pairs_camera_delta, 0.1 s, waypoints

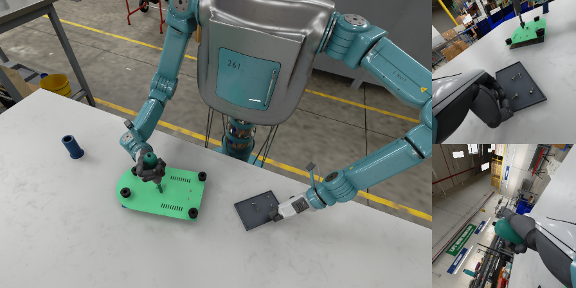R -117 55 598, 90 -9 -42, -20 79 -58, 0, tips 65 96 78, 21 34 80, 5 30 63. L 202 226 770, -21 43 88, 84 -38 39, 1, tips 18 -35 106, 18 -58 108, 6 -43 74. Base. Camera 1490, 7 -63 -77

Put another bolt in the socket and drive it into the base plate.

R: position x=+0 y=-2 z=+3 rotation rx=+0.0 ry=-0.3 rz=-0.3 thumb thumb_x=+0 thumb_y=+0 thumb_z=+2 index index_x=+1 index_y=+1 index_z=-11 middle middle_x=+1 middle_y=+5 middle_z=-6 | L: position x=+0 y=+0 z=+1 rotation rx=+0.4 ry=-0.2 rz=-0.1 grip=-1 thumb thumb_x=+0 thumb_y=+0 thumb_z=+0 index index_x=+0 index_y=+0 index_z=+0 middle middle_x=+0 middle_y=+0 middle_z=+0 | base forward=+0 left=+0 turn_left=+0.0
